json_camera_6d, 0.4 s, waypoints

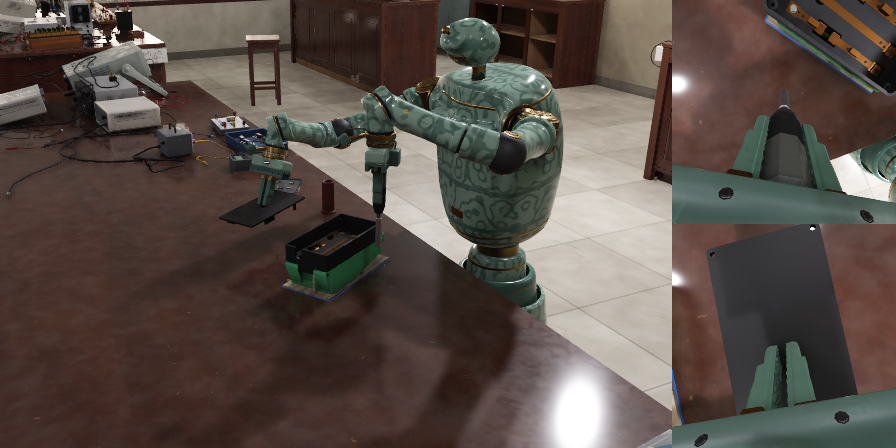R -202 -64 2076, -22 98 5, -83 -21 52, 7. L 100 -66 1722, 0 93 37, 26 -36 89, 29. Base. Camera 843, -1 -93 -37
{"right": {"position": [-0.202, -0.064, 2.076], "rotation": [-0.515, -0.075, -0.854, -0.829, -0.209, 0.518], "gripper": 0.007}, "left": {"position": [0.100, -0.066, 1.722], "rotation": [-0.965, -0.096, 0.244, 0.262, -0.361, 0.895], "gripper": 0.029}, "base": [0.000, 0.000, 0.000]}

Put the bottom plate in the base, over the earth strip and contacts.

{"right": {"position": [-0.125, -0.077, 1.938], "rotation": [-0.504, -0.101, -0.858, -0.835, -0.196, 0.514], "gripper": 0.000}, "left": {"position": [0.112, -0.060, 1.723], "rotation": [-0.965, -0.091, 0.246, 0.262, -0.367, 0.892], "gripper": 0.019}, "base": [0.000, 0.000, 0.000]}
